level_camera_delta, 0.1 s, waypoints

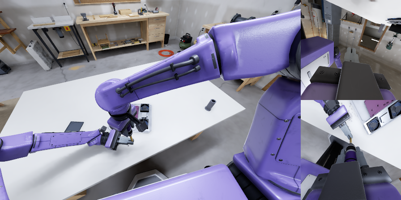R -94 398 183, 0 100 0, 45 0 89, 32. L -101 549 183, 99 0 -10, 10 0 99, 3. Base. Camera 659, 0 75 66, 100 0 0

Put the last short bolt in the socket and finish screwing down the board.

R500498500500500500468 L500496501501500500503 B500500500
